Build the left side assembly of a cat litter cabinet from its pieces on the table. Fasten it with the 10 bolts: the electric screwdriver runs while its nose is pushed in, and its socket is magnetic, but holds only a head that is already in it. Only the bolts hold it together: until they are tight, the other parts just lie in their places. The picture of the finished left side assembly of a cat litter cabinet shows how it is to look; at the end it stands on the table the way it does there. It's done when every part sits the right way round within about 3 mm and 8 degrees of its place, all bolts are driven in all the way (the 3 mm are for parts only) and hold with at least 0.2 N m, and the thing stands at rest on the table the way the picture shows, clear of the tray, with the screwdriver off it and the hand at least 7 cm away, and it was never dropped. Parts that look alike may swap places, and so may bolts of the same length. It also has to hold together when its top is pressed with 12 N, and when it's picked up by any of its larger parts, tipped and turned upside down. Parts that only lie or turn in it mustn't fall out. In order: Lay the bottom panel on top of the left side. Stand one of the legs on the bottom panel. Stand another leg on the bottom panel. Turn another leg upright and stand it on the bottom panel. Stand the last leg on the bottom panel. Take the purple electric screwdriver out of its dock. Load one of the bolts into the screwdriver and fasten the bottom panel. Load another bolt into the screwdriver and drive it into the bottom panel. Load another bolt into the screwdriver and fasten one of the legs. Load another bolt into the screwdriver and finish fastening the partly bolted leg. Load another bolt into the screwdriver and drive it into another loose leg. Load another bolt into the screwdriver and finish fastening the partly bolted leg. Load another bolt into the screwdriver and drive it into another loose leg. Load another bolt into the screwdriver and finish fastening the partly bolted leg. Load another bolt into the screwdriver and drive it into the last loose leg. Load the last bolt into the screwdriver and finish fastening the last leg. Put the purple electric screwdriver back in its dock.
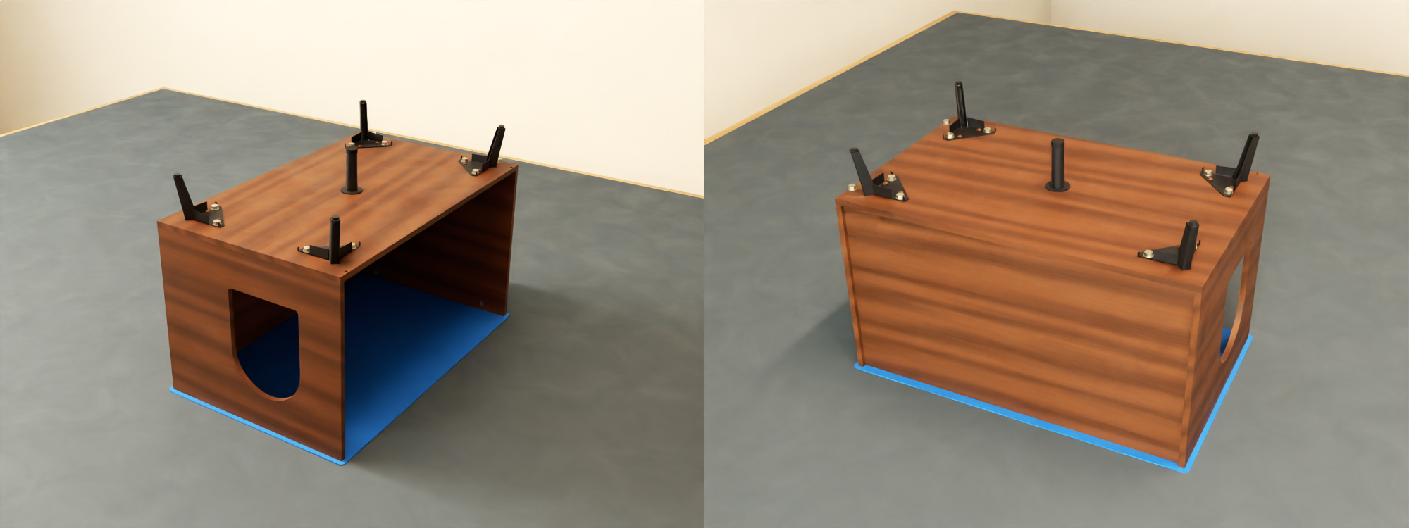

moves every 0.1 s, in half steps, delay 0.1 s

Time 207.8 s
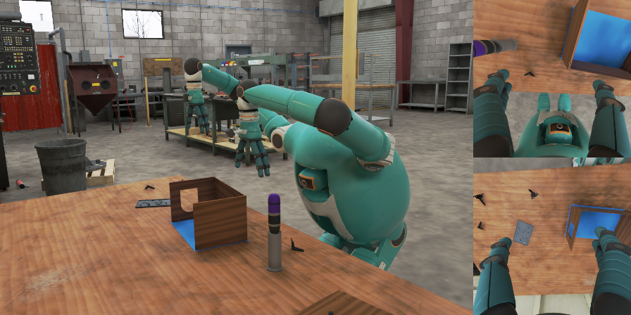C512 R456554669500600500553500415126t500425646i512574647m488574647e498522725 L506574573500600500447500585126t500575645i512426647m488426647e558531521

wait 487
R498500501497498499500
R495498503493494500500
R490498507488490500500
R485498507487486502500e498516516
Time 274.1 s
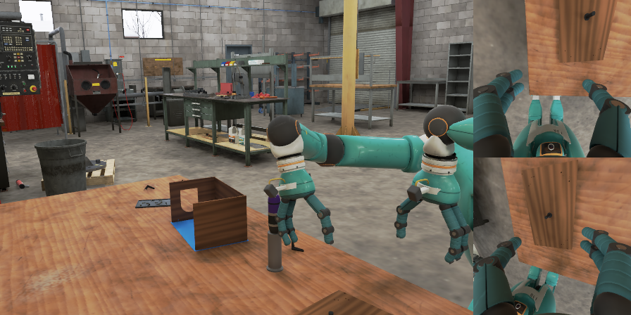C512 R534592468519595477440530574093t500442646i512552647m488552647e559558543 L588587447494600507444491582093t500557646i512448647m488448647e649539397

R494600502t500508500i500489491m500489491 L426566481511494510500t500493500i500511492m500511492
R497598502t500509500i500487485m500487485e498540511 L424566482511494510500t500492499i500513485m500513485
R498580501t500509497i500489488m500489488 L424566482511494510500t500491496i500512487m500512487
R501558502t500509493i500491493m500491493 L427566483513494508500t500491493i500510492m500510492
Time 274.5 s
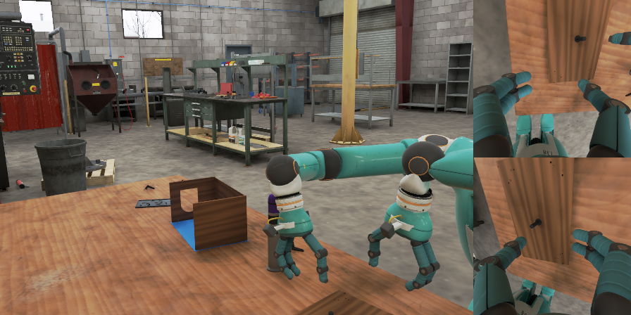C512 R533614468519595477439530574068t500451646i512536638m488536638e559568546 L571601444488598515441480579069t500549646i512463639m488463639e644550399

R503532498t500509489i500497497m500497497 L436564486510494508500t500491490i500503497m500503497
R503514501t500512487i500497499m500497499 L453564490507496507500t500487487i500503499m500503499
Rt500510490 L472556494t500489491
Rt500507498i500497499m500497499 L489544498501498502500t500494497i500501500m500501500
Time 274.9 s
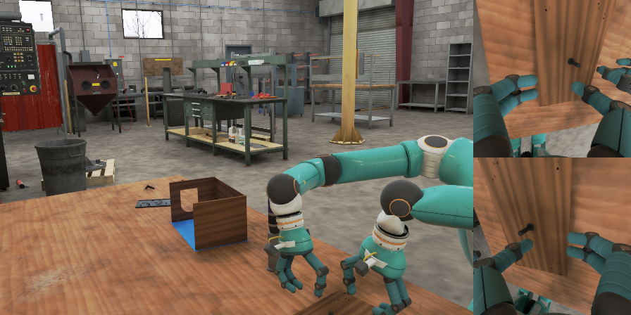C512 R534622468519595477440530574047t500465635i512528631m488528631e559572547 L558615441483596522440472575047t500536635i512472631m488472631e639560403

Rt500505503i500492497m500492497 L497526499t500499504i500506498m500506498
Rt500512499i500487495m500487495 L500512500t500492501i500511496m500511496
Rt500517493i500485494m500485494 Lt500483494i500516494m500516494
Rt500497497i500506503m500506503 Lt500483489i500511495m500511495
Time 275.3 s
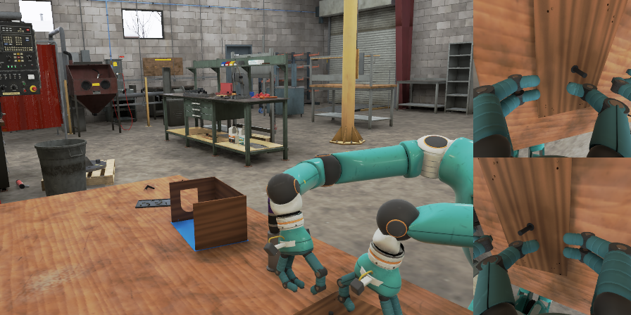C512 R534622468519595477440530574029t500474633i512521628m488521628e559572547 L556622440482596522439471574034t500528633i512478629m488478629e638564403

Lt500506499i500491504m500491504
hold
Lt500512504
Rt500499500i500502500m500502500
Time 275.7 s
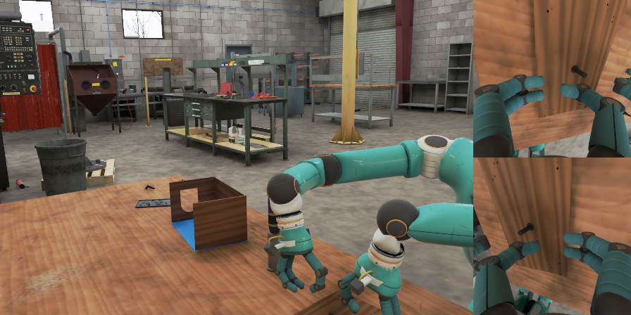C512 R534622468519595477440530574035t500473630i512525631m488525631e559572547 L557622440482596522439471574028t500523629i512478629m488478629e638564403

Li500498500m500498500
hold
hold
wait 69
R497508499 L500508500
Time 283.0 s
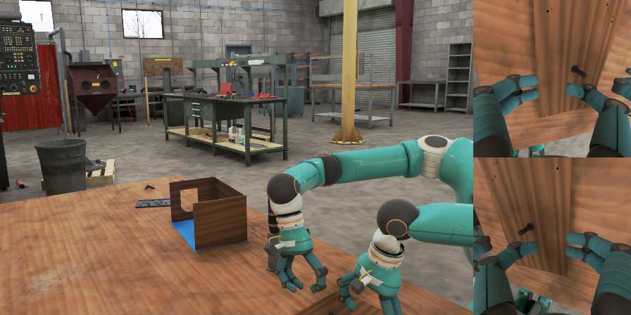C512 R534622468519595477440530574038t500472630i512527631m488527631e559572547 L557622440482596522439471574038t500528630i512473631m488473631e638564403

R497522499 L500522500501500502500
R498536501503498501500 L497536499
R499544503 L497544499
R499542503 L498544501
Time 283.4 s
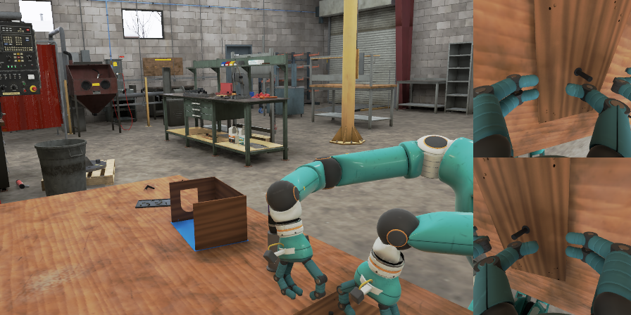C512 R533627468519596478439529574038t500472630i512527631m488527631e559573546 L556627440481596523439470574038t500528630i512473631m488473631e638566403

R498536501 L498538501
R500528500 L500530500
R499526498 L502526499
R499518498 L502520499
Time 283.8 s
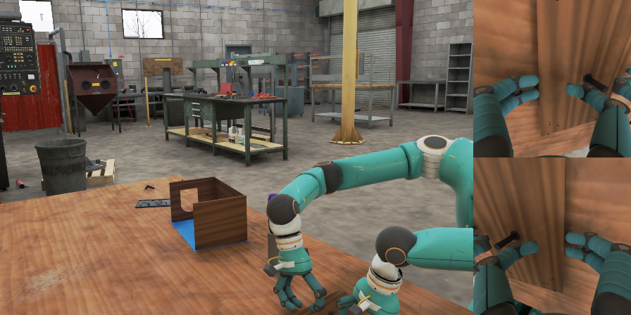C512 R533635469519596478439529574038t500472630i512527631m488527631e559577546 L556635440481595523439470574038t500528630i512473631m488473631e638571404

hold
L500502500
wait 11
R500502500
hold
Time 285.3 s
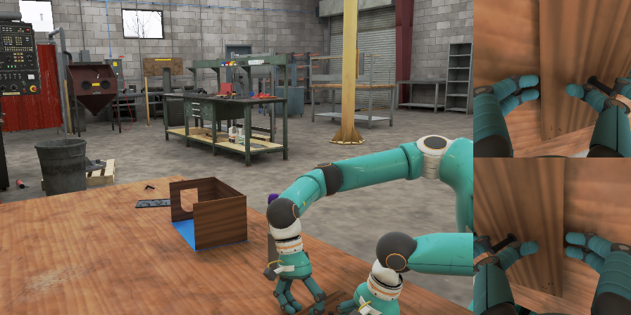C512 R533636468519596478439529574038t500472630i512527631m488527631e560578546 L556637440481595523439470574038t500528630i512473631m488473631e638572404

R500500500499500498500 L498500501
R501500497 L496500501
R503502493497500499500 L495500503
R505502492 L493502504
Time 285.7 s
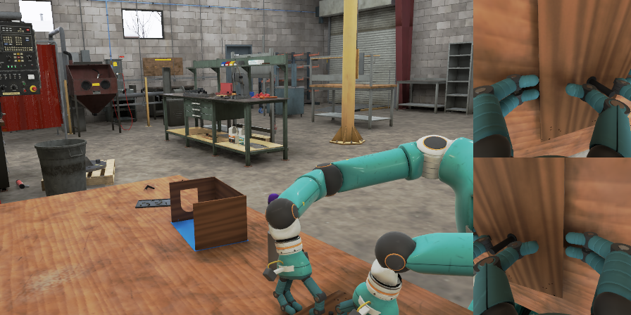C512 R533636468519595477439530574038t500472630i512527631m488527631e560578546 L556637441481595523439470574038t500528630i512473631m488473631e638572404

R505500492 L494502506
L494500506
R503500493 L494500506
R504500495
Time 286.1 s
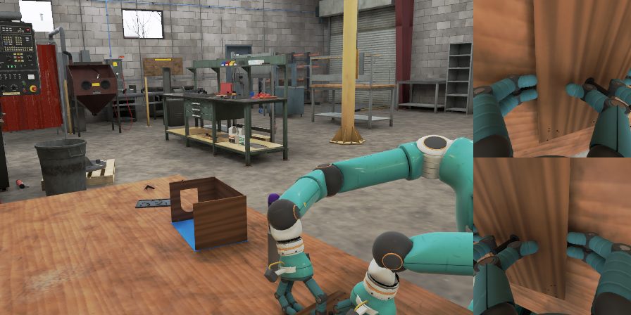C512 R534637467519595477439530573039t500472630i512528631m488528631e560579545 L555637441481596523439470574039t500528630i512472631m488472631e637572406

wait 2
Ri500498500m500498500 Li500502500m500502500
hold
R501498497 L499498503
R501492497 L499492503i500503500m500503500
R501484497i500497499m500497499 L499484503
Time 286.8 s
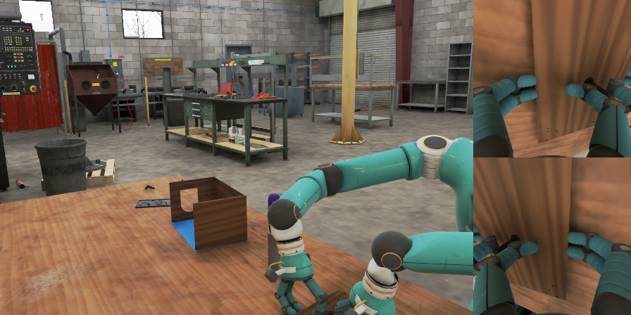C512 R534636467519595477439530573039t500472630i512528631m488528631e560579545 L555636441481596523439470574039t500528630i512472631m488472631e637572406

R501474497i500498499m500498499 L499476503
R502464499 L499464503
R502450499i500498499m500497499 L501450502
R502434499 L501434502i500503499m500503499
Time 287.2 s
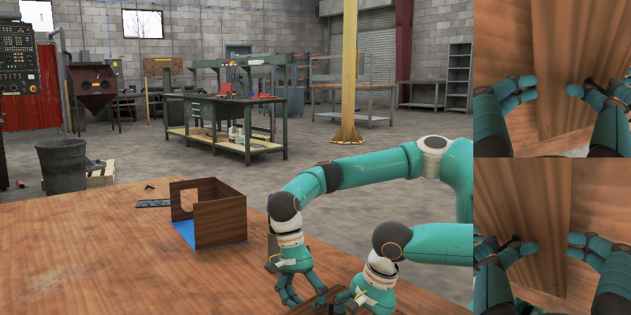C512 R534630467519595477439530573039t500472630i512528631m488528631e559576545 L555631442481596523439470574039t500528630i512472631m488472631e637570405

R503420498 L500420500
R503410498i500498500 L499410503
R503408498 L498408504m500502499
R502408499 L498406504
